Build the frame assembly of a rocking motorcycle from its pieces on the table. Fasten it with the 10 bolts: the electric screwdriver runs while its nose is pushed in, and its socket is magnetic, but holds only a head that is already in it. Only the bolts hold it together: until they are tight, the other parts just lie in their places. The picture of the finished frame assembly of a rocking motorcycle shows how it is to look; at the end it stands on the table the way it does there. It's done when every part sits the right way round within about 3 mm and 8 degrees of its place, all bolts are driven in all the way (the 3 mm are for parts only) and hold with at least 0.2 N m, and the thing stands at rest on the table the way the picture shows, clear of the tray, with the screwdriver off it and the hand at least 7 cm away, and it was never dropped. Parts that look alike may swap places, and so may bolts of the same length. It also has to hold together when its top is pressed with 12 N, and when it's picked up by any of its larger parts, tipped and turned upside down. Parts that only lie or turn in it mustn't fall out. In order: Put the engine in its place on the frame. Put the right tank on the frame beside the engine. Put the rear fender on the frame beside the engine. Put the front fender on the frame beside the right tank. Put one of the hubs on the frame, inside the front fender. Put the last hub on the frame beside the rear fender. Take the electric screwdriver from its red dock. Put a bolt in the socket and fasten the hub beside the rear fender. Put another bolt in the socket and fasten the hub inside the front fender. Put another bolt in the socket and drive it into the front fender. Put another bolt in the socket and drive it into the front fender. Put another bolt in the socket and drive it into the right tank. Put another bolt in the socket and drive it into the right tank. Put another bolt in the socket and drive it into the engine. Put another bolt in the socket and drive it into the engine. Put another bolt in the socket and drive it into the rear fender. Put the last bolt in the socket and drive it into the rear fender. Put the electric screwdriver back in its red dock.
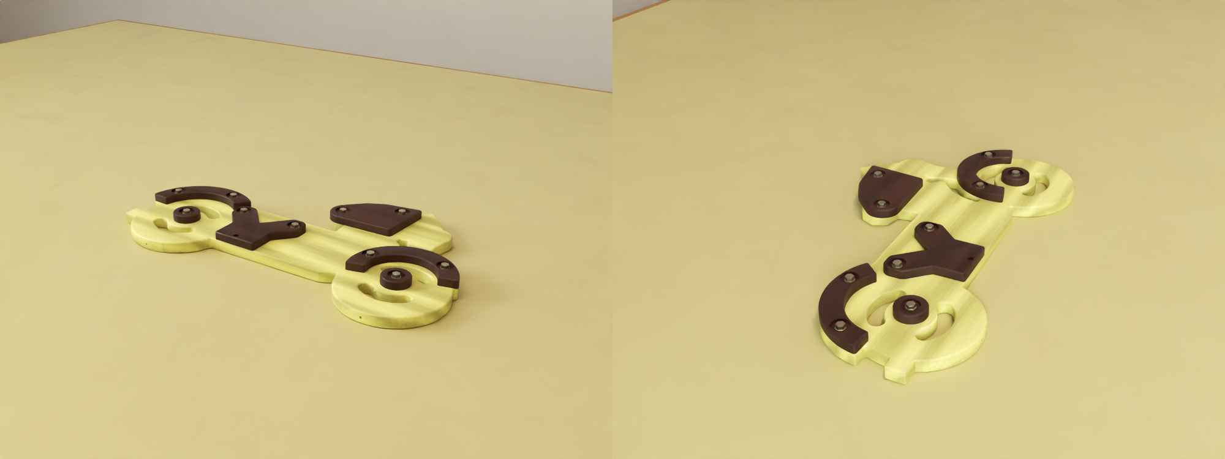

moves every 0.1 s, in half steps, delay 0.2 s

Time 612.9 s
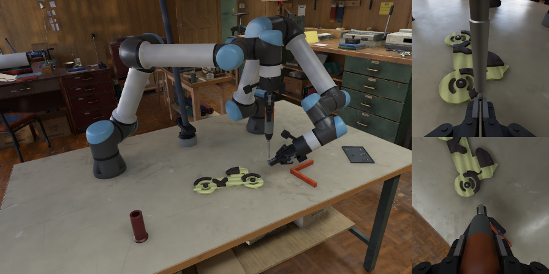C525 R552597501501600499521501598035 L556647501416554507508500600002

R500508500500516500500 L500498500
R500506500500514500500
R500504500500518500500
R500502500500522500500
R500502500500526500500
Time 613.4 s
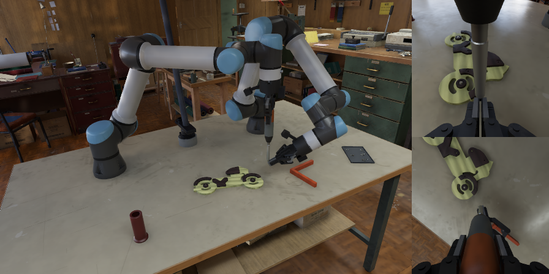C525 R552600501500600499537501593035 L556647501416554507508500600002

R500500500500530500500
R500500500500532500500
R500498500500532500500
R500496500500520500500
R500498500500494500500
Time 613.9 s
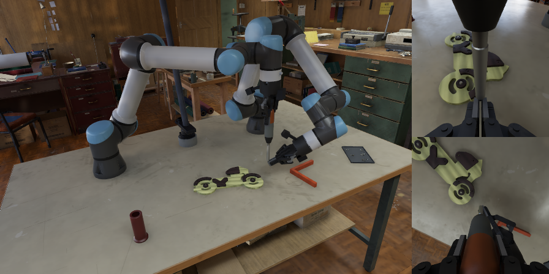C525 R552601501500600499561501579035 L556647501416553507508500600002

R500498500500476500500
R500498500500472500500
R500500500500480500500
R500500500500496500500
R500500500500506500500 L500500500
